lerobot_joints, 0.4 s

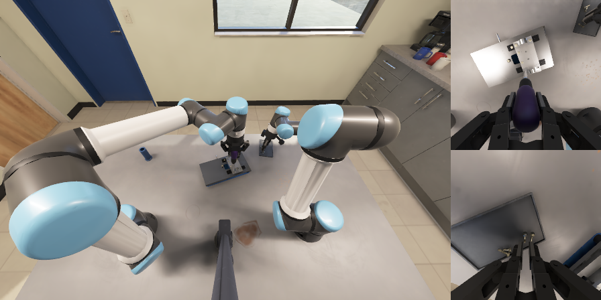R joints -4 17 117 126 79 -64, 542 -274 805, -14 20 -97, -84 49 22, 10. L joints 44 7 97 106 90 44, 354 -52 1010, 1 -1 -100, 0 -100 1, 34. Camera -86 -1 1616, 60 -1 -80, -1 -100 0
{"right_j1.pos": -4.2, "right_j2.pos": 17.5, "right_j3.pos": 117.3, "right_j4.pos": 126.2, "right_j5.pos": 79.1, "right_j6.pos": -64.4, "right_grip.pos": 12, "left_j1.pos": 44.1, "left_j2.pos": 7.3, "left_j3.pos": 97.0, "left_j4.pos": 105.7, "left_j5.pos": 89.8, "left_j6.pos": 44.2, "left_grip.pos": 40}

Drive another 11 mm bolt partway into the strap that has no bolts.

{"right_j1.pos": -2.0, "right_j2.pos": 19.3, "right_j3.pos": 114.9, "right_j4.pos": 124.1, "right_j5.pos": 82.7, "right_j6.pos": -61.5, "right_grip.pos": 12, "left_j1.pos": 44.2, "left_j2.pos": 7.4, "left_j3.pos": 96.9, "left_j4.pos": 105.8, "left_j5.pos": 89.8, "left_j6.pos": 44.3, "left_grip.pos": 29}
